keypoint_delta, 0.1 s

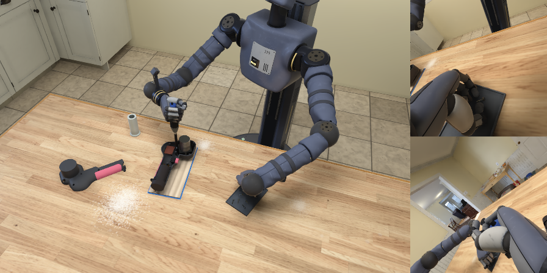R -53 752 897, 96 1 -29, -29 -7 -95, 0, tips 36 65 103, 20 39 68, 5 37 69, -9 32 68, -21 29 65. L 192 1017 737, 18 98 5, 13 2 -99, 4, tips 17 -34 106, 18 -61 107, 7 -44 74, -10 -40 66, -22 -39 59. Base. Camera 1016, 0 70 71, 100 0 0

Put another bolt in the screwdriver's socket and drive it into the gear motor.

R500501499500503500500503500t498509494i500506485m500507483r500507479l499511484 L500503500500500496499500505t498503502i500500500m500500500r500500500l500500500 B500500500
